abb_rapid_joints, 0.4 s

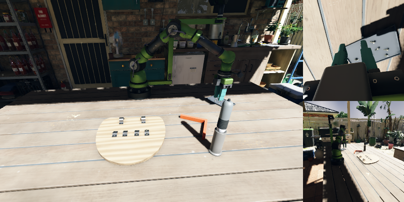R joints -55 45 17 79 -33 69 137, 210 464 60, 0 -1 -100, -99 -14 0, 30. Camera 906 29 422, -88 5 -47, 7 100 -2
MoveAbsJ [-55.0,44.9,16.9,78.7,-33.3,69.4,137.5], vmax, fine, tool0;
g_MoveTo 30.0;

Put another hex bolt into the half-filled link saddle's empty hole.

MoveAbsJ [-56.3,57.8,31.8,60.6,-51.7,81.2,129.3], vmax, fine, tool0;
